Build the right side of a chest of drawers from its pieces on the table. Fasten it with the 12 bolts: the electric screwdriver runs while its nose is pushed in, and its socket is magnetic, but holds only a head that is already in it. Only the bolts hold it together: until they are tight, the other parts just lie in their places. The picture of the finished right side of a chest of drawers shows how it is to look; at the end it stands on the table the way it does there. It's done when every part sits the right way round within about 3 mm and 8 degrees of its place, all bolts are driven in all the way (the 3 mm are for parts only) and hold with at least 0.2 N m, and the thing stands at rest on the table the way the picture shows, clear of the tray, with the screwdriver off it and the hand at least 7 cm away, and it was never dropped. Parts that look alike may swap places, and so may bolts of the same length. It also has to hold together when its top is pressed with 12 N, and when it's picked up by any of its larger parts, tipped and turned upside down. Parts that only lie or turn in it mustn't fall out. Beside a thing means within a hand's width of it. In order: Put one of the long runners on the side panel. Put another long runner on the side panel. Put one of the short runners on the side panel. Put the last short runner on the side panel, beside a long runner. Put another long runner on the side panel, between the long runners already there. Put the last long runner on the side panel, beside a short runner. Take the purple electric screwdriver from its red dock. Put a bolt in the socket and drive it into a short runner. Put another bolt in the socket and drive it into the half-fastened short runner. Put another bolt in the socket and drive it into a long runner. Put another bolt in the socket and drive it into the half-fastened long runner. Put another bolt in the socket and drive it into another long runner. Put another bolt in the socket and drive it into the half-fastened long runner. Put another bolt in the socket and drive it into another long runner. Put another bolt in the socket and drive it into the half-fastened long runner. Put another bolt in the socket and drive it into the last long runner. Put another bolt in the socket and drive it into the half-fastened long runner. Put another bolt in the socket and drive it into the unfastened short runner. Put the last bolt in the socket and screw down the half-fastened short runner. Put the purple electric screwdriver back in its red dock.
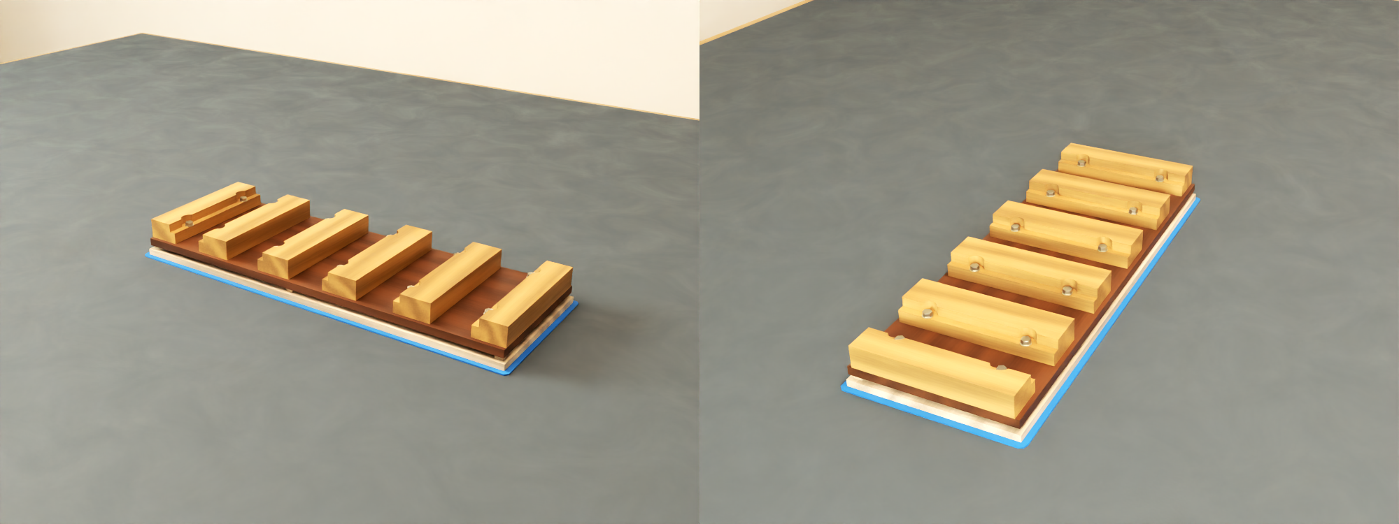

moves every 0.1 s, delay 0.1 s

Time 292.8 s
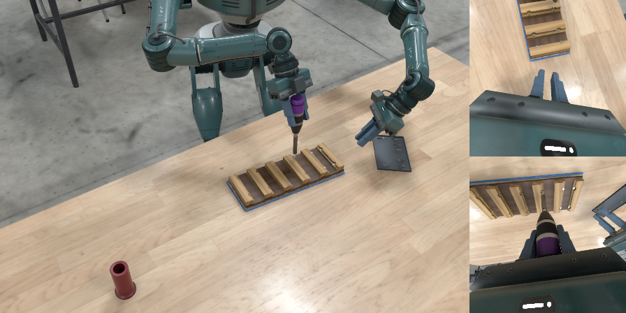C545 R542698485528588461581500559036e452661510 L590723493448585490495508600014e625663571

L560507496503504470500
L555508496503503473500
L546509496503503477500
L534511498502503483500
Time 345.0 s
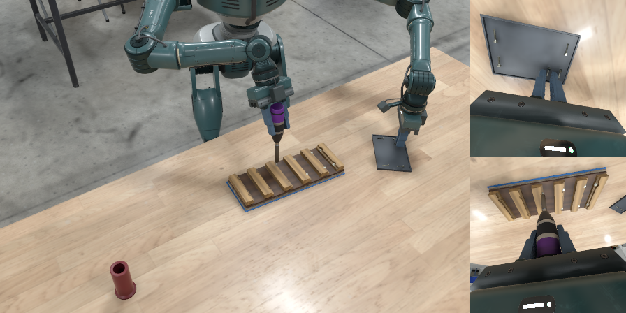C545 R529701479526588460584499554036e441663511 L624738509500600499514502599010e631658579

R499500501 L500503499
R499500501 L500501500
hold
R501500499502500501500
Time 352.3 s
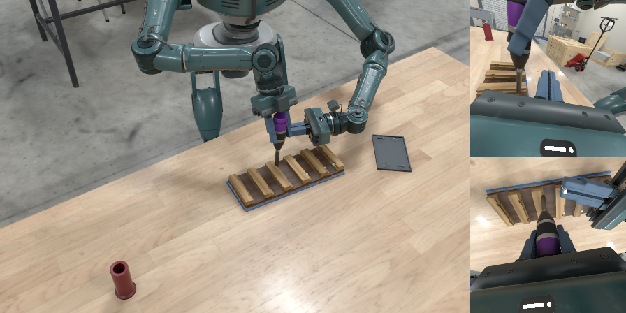C545 R531706477522591466584500554036e445664511 L531716496402508484484501599002e610692571

hold
hold
hold
hold
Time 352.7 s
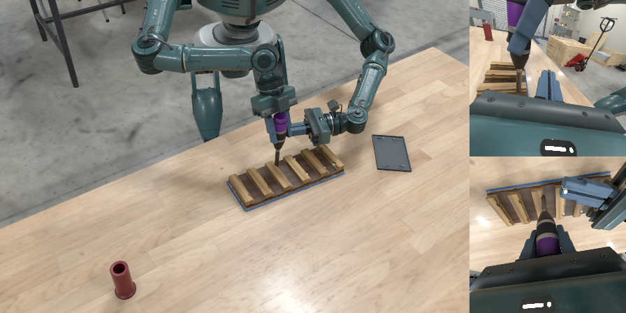C545 R531706477522591466584500554036e445664511 L531716496402508484484501599002e610692571

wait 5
R500505500
R500502500
R500500501
R499499500
R499498500
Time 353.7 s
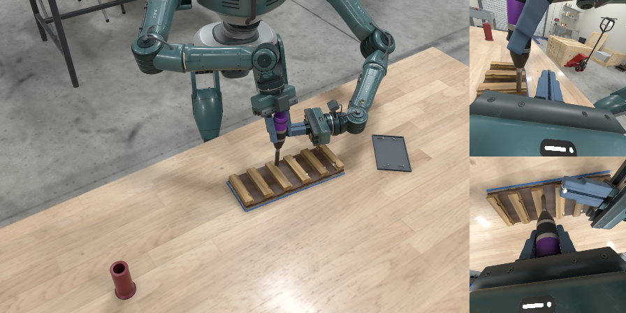C545 R531705477522591466584500554036e445663511 L531716496402508484484501599002e610692571

R500496500
R500493500
R500490500
R500486501
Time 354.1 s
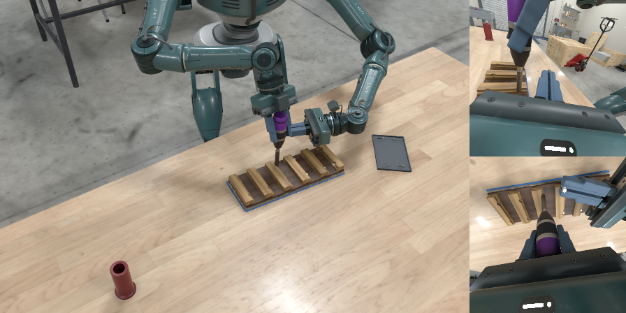C545 R531704477522592466584499554036e445663511 L531716495402508484484501599002e610692571

R500483501
R501477502
R501471504500501500500
R501468509500502500500
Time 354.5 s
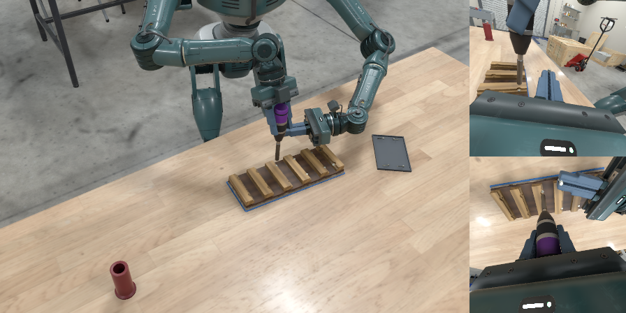C545 R531697477522592466585499553036e445659510 L531716495402508484484501599002e610691571

R502464516500503500500
R502464522500503501500
R502467526500504501500e508487499
R502475525500504500500
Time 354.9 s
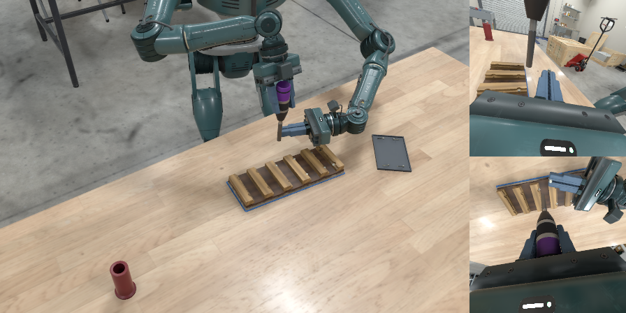C545 R531683483520592466586500550036e447652509 L531716495402508484484501599002e610692571

R501485519500503500500
R501493512500502500500
R501499506
R501502503
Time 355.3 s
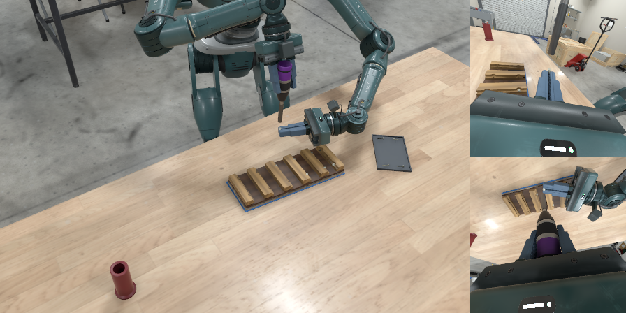C545 R532676491518592465589500546036e450649509 L531716495402508484484501599002e610691571

R500502501
hold
hold
hold
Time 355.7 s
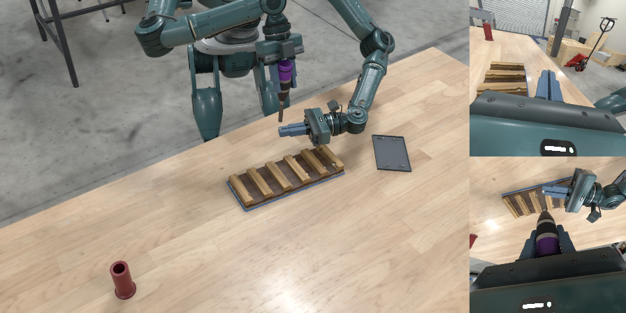C545 R532677492518592465589500546036e450650509 L531716495402508484484501599002e610691571

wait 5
R500505501
R501513501
R501515501
R501510500
R500506500 L500499500
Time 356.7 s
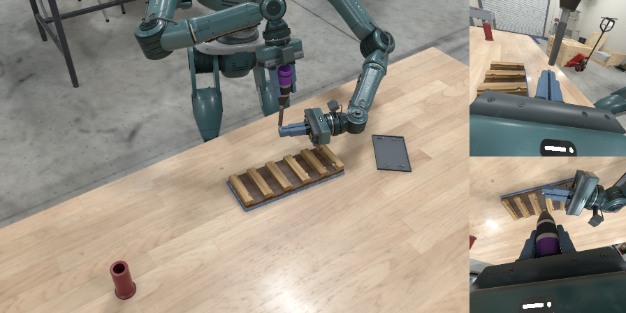C545 R532681492518592465589500546036e449652509 L531716495402508484484501599002e610691571

R500504500
R499503500
R499503501
R500503501
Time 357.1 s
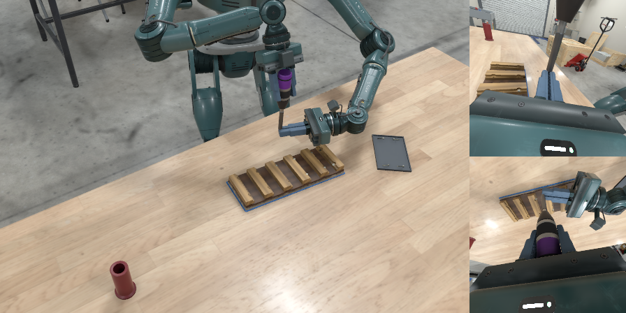C545 R532683492519592464589500546036e449653509 L531716495402508484484501599002e610691571

R500504500
R500504500 L500498500
R499504500
R499504500
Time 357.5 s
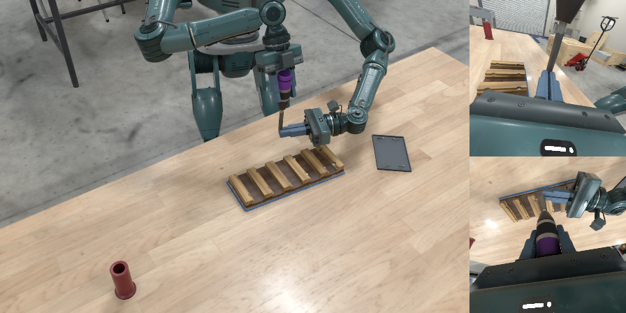C545 R532684492519592464589500546036e449653509 L531716495402509484484501599002e610691571

hold
hold
hold
R500501500
R500499500
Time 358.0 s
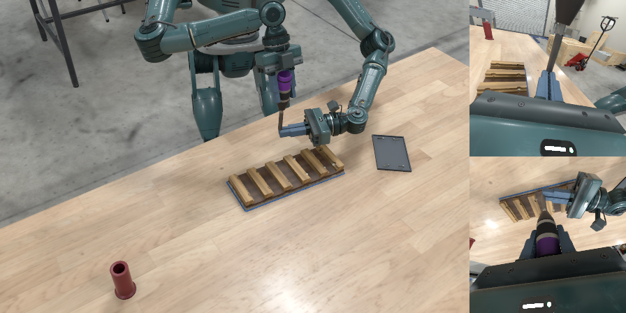C545 R532684492519592464589500546036e449654509 L531716495402509484484501599002e610691571

R500498500
R500498501
hold
hold
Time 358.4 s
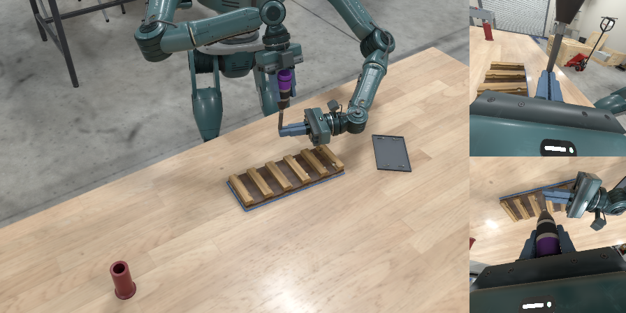C545 R532684492519592464589500546036e449653509 L530716495402508484484501599002e610691571

R500500500
hold
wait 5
L500500500500500500515
L500500500500500500510
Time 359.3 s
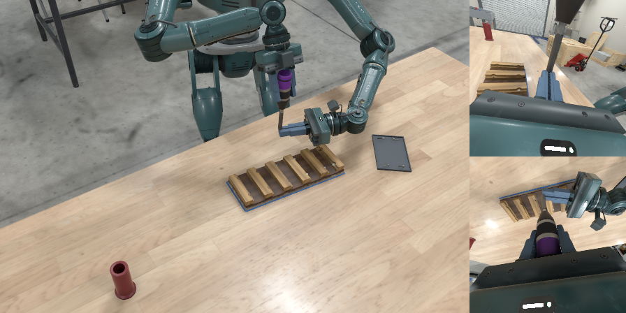C545 R532684492519592465589500546036e449653509 L531716495402508484484501599002e610691571

hold
hold
R500497500 L501500501
R500494500 L505500501
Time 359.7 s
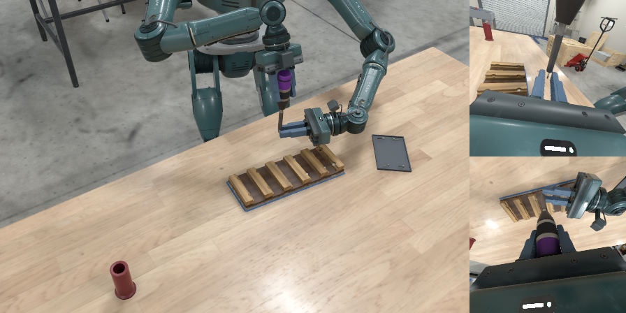C545 R532684492518592465589500546036e449653509 L531716495402508484484501599012e610691571

R501491498 L510500501502500500500
R502492493499499500500 L516501502506500498505
R503496485499499499500 L521502504513499496500
R504503475498498498500 L526503506521497493497
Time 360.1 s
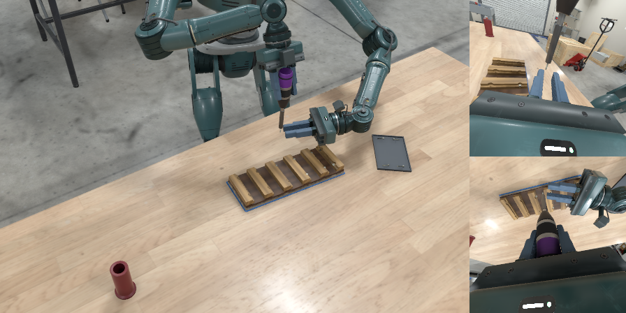C545 R533681490519591464588500547036e450652509 L535716496402511484484495599017e612690572

R505511466497497498500 L528504507527495490500
R507519458496497498500 L530505507533492488500
R508524457496497498500 L531506508536490487500
R507525462497497498500 L531506509537487487500
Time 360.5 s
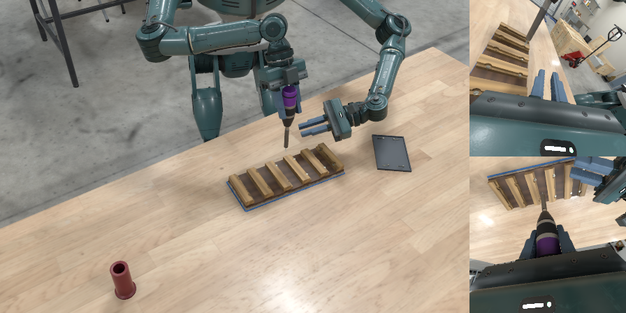C545 R535687475523589461587500550036e450654509 L547717499406531484472459587014e621680575

R505524472497498499500 L531506508537484487500
R503519483498499499500 L531506508536482486500
R502514492 L532505508534481486500
R500509497 L532505509532478486500e510468502
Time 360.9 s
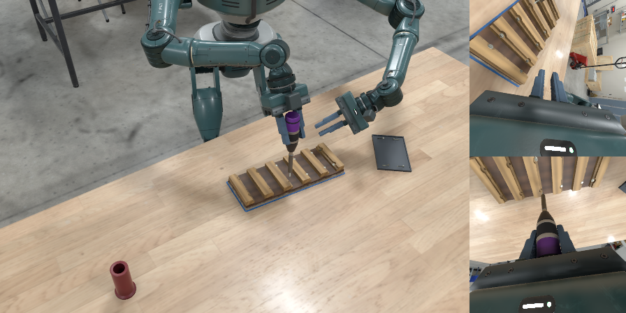C545 R537696464525588459585500552036e452658510 L560719503418556486445431547014e627667577

R499505500 L531505509531476486500
R499501500 L531504509530474485500
L531503509528473485500
L532504509526471485500
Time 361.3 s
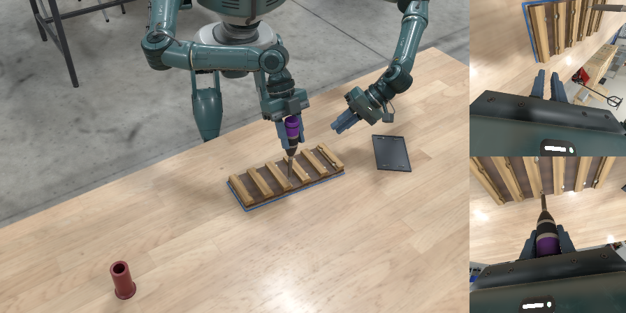C545 R537699464525588459585500552036e452660510 L573721506436576489424435493014e631655578

L532504508524469485500
L532504509522467484500
L533503510519466483500
L533502510517466483500
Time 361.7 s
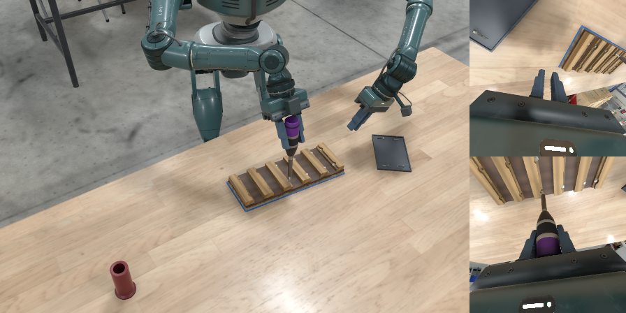C545 R537699464525588459585500552036e452660510 L586723509458591493429463441014e632645579

L534502509515465484500
L533503509512464483500e501493503
L532504509510465483500e502501504
L527506508507469485500
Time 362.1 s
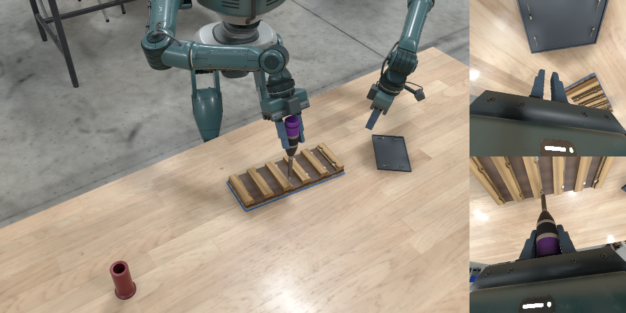C545 R537698464525588459585500552036e452659510 L600724513483599497463491408014e632640580

L521509506504475488500
L514509503502483492500e500505499
L509510502501490495500
L504508501
